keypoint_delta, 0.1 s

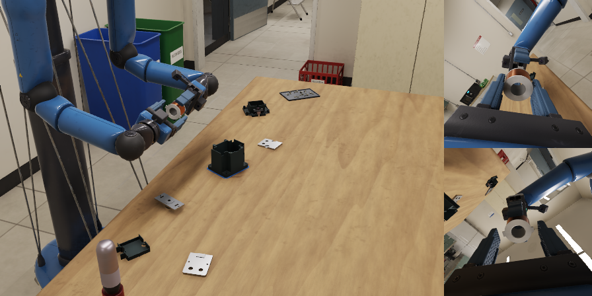R -155 538 1266, 39 0 92, -80 -50 33, 70. L -142 538 1297, -38 1 -92, -46 87 20, 48. Base. Camera 737, -1 46 89, 100 2 0

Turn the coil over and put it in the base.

R500500500468481513532520487 L500500500504490498495508502 B500500500
